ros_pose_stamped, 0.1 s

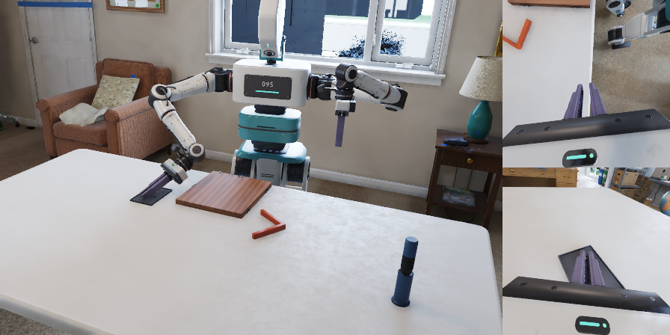R 587 -376 19, 62 -61 -50, -70 -72 0, 6. L 389 321 235, 0 0 -100, -100 0 0, 16. Base. Camera 2025 326 767, -91 -19 -37, -21 98 3
right_pose: {position: {x: 0.5867, y: -0.3765, z: 0.0194}, orientation: {x: 0.801, y: -0.327, z: 0.465, w: 0.189}}
right_gripper: {position: 0.0062}
left_pose: {position: {x: 0.3894, y: 0.3207, z: 0.2348}, orientation: {x: 0.707, y: -0.707, z: 0.002, w: 0.000}}
left_gripper: {position: 0.0160}
base: {forward: 0.0000, left: 0.0000, turn_left: 0.000}

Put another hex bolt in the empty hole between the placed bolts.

right_pose: {position: {x: 0.5859, y: -0.3768, z: 0.0165}, orientation: {x: 0.803, y: -0.327, z: 0.461, w: 0.189}}
right_gripper: {position: 0.0000}
left_pose: {position: {x: 0.3897, y: 0.3205, z: 0.2347}, orientation: {x: 0.707, y: -0.707, z: 0.002, w: 0.000}}
base: {forward: 0.0000, left: -0.0001, turn_left: 0.000}
